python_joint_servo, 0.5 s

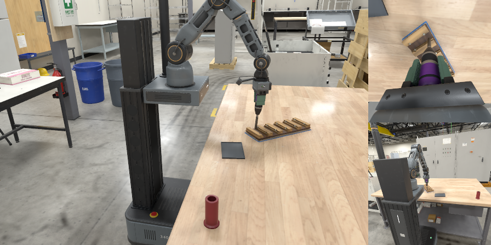R joints 6 34 116 1 30 -22, 461 -44 166, 0 1 -100, -26 97 1, 36. Torso joints 584. Base. Camera 436 -1422 616, -23 90 -38, 97 24 -3
arm.servo_j([0.112, 0.591, 2.029, 0.014, 0.519, -0.386])
arm.gripper.move(0.036)
torso.move(0.584)
base.move(0.000, 0.000, 0.000)

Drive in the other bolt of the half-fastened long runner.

arm.servo_j([0.109, 0.563, 2.037, 0.005, 0.541, -0.375])
arm.gripper.move(0.025)
